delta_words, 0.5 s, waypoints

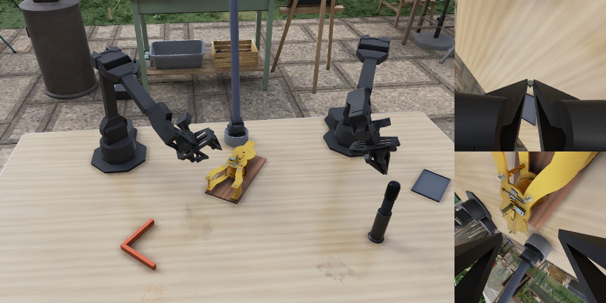R -47 791 1048, 60 65 47, -76 64 8, 61. L 496 763 917, 51 83 -24, -61 54 58, 6. Camera 918, 0 60 80, 100 0 0

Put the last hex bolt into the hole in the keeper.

R right 13 down 27 near 18 tipaway 22 cw 24 tipleft 7 open 3 L left 197 up 21 away 7 tipnear 17 cw 1 tipleft 17 close 6
